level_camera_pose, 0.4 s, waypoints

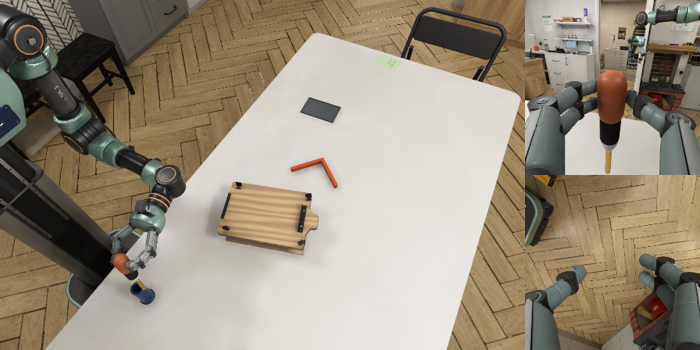R -732 822 -258, 0 100 -5, 15 -5 -99, 62, tips 0 -40 145, 12 39 147, -12 39 146. L -366 771 284, -33 -2 -94, -94 0 33, 28, tips 0 22 145, 12 -23 146, -12 -23 146. Base. Camera 1088, -4 83 56, 100 5 0
R317705185500600495515495401062t500500500i500500500m500500500 L408693321467498406406500533028t500500500i500500500m500500500 B500500500

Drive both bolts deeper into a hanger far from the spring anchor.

Ri500501500 L414688319465500406406500535013t500469486i500528487m500529487
